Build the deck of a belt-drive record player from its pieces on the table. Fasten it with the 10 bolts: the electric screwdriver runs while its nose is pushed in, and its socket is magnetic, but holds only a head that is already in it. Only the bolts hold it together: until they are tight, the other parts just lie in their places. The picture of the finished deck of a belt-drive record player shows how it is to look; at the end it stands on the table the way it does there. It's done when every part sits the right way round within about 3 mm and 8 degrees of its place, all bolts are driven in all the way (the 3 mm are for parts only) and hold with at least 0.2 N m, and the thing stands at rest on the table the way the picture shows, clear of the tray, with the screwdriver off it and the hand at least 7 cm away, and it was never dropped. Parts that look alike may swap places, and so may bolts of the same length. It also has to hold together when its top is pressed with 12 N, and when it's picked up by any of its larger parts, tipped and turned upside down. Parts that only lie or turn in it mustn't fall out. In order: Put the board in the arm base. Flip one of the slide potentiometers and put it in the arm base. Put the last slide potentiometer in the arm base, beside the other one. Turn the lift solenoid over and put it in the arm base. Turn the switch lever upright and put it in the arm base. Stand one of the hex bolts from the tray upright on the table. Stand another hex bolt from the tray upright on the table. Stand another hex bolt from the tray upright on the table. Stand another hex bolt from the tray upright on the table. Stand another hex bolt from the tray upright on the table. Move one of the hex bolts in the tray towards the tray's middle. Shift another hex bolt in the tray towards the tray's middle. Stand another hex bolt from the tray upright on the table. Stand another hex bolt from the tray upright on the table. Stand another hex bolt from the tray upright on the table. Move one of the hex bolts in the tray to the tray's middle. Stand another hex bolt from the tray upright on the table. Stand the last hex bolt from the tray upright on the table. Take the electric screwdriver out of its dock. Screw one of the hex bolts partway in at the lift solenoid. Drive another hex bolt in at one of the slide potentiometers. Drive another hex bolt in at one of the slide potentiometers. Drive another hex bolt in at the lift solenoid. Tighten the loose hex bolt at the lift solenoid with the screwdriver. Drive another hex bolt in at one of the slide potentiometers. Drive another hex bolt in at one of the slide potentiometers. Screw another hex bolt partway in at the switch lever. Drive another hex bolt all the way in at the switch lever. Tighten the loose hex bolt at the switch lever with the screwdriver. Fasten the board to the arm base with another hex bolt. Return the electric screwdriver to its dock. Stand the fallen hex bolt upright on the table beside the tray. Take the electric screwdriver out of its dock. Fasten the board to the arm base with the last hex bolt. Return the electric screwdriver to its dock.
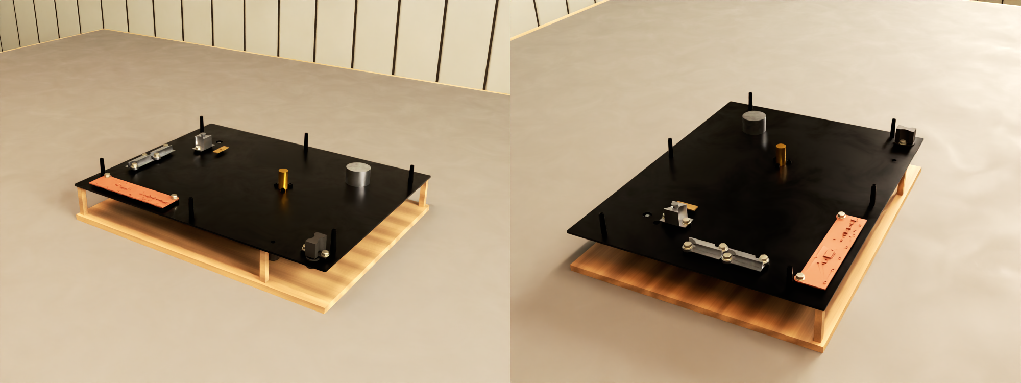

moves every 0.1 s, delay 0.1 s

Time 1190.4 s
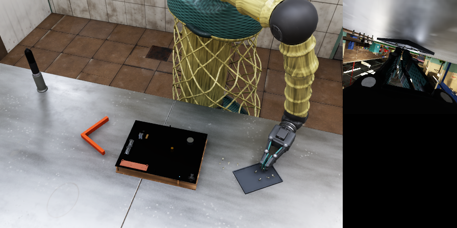C546 R586736418441529424579500439007e581608439

R492482498506500496500
R486483496510501493500
R484486495512501490500e451466491
R483489494514500489500
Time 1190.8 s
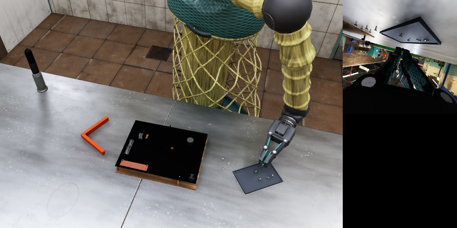C546 R582730417443538427579500438007e572597437

R482492494515500489500
R482494494515500489500e440476495
R483496495515500489500
R483498496515501489500e438486499
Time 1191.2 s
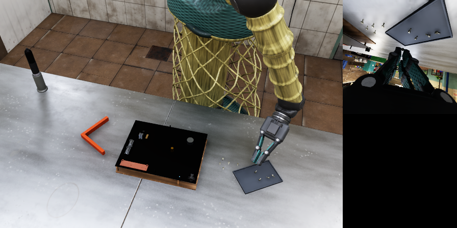C546 R575726415451561438579500438007e548585435

R482500496515501489500
R482501495514500489500
R483501495514500489500e441496505
R483503495515500489500
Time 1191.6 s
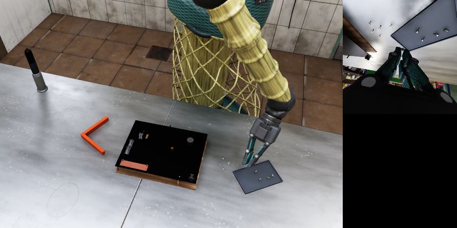C546 R568726413462580454578501438007e522580435

R483503495515500489500
R483505495515500489500e446507508
R483506495515500490500
R482509495515500490500
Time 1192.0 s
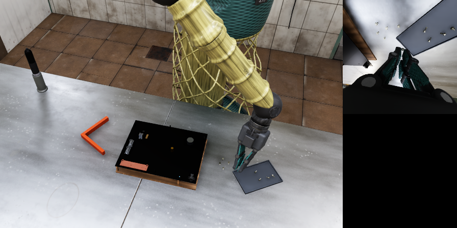C546 R560727411476593473579502438007e498581438

R483510495514500489500e454519510
R484511496514500489500
R485512496513500490500
R489513496510500493500
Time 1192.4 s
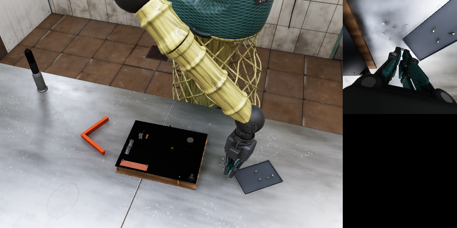C546 R553732409491599494579503439007e480588442

R492513498507500495500
R496512499504500497500
R497511500502500498500
hold
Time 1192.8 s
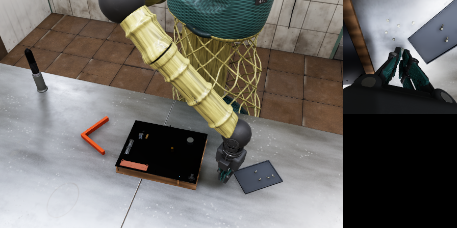C546 R549737408500600505579503439007e472595443

hold
hold
hold
hold
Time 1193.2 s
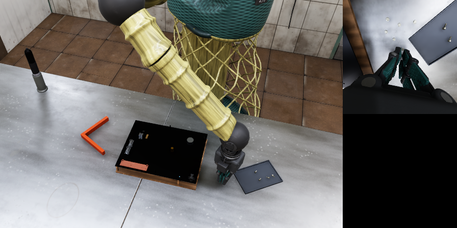C546 R549739407501600506579503439007e472596443

hold
hold
R501500501
R501502501
R501504501
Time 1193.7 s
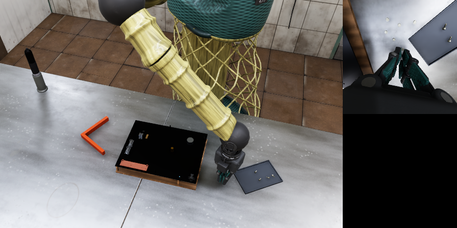C546 R549739408501600506579503439007e472596443

R501504500
R501503500
R501502501
R500502501
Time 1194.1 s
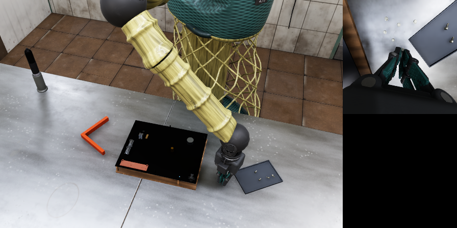C546 R549741408501600506579503439007e473597442

R500501500e497504500
hold
Re502498500
hold
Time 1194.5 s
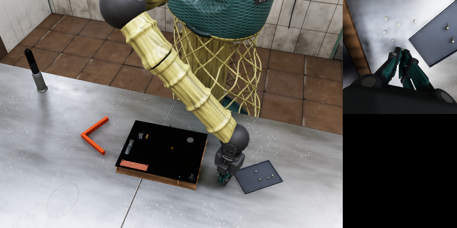C546 R549741407501600506579503439007e473598442

hold
hold
hold
hold
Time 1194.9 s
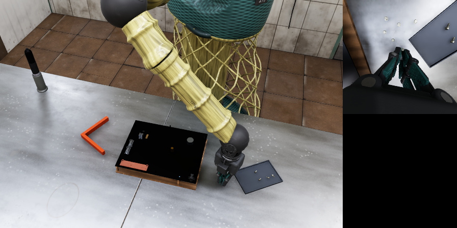C546 R549741407501600506579503439007e474598442

hold
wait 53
R500500501500500500506
hold
hold
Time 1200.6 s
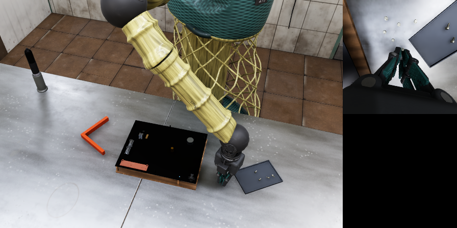C546 R549741408501600506579503439008e474598442

R501499500
R501498500
R501497500
R500496500
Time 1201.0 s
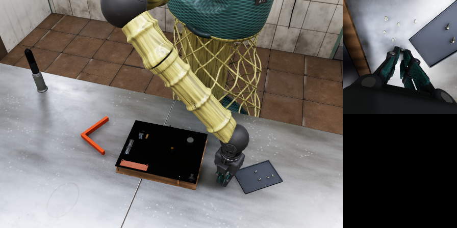C546 R549741407501600506579503439013e474597442

R500494501
R501491501
R501489501
R501487501501502501504
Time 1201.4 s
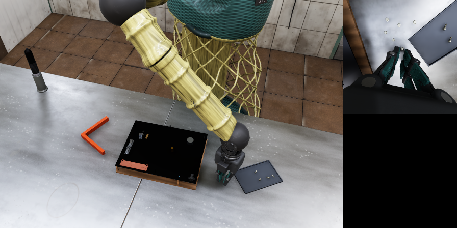C546 R549739408501600506579503439013e473596443

R501486500502504502500
R503486500505508503503
R504488501507512504500
R505490501508515506503e511498495
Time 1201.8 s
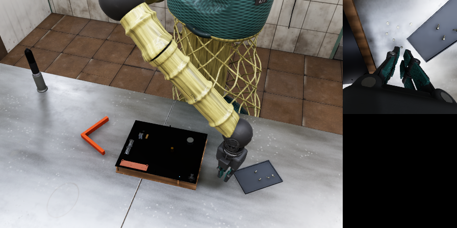C546 R550733408499600509575507434014e473593444

R505492501508516507500
R504493501508516507500
R504494502508516506500
R505494502508516507504
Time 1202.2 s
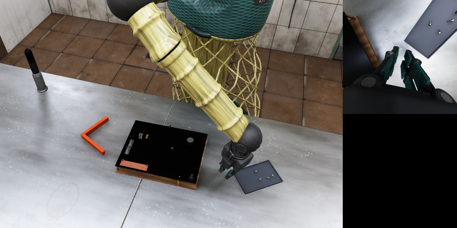C546 R551730408493597522557521421017e479592441

R505495501508516507500
R506495501508516508500
R505496502508516508500e514504494
R505496502507516508503
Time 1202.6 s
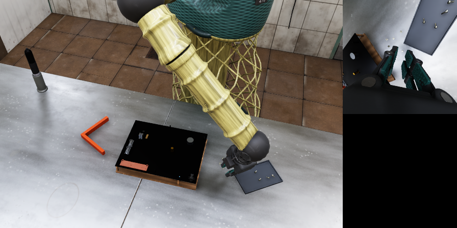C546 R553728408491593535533536413021e486592438

R504497502507516508500
R505497502507516508503
R505497502507516508500
R505497502507516508500
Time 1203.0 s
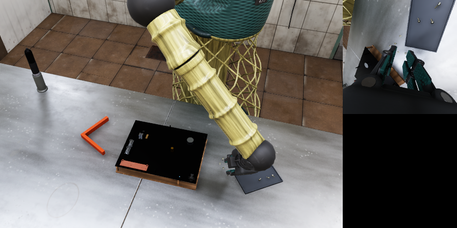C546 R555726409490588547507548413027e492593436

R505497501507516509500
R506497501507516509503e510506496
R506497502507516509500
R505497502507516509500
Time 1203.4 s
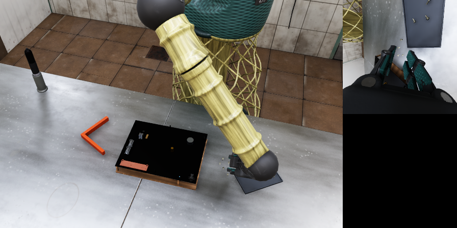C546 R557725409492581558480556420030e497595434

R504498502506515509500
R505499501506515509504
R505499501507516509500
R506499502507516509500
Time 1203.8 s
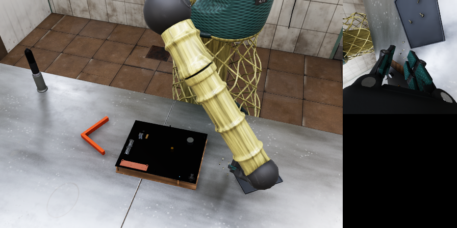C546 R559724410496574567455559433034e501597433

R505499502507515509500
R506499502506515509504
R506499501506516509500e503507498
R506499501507516509500
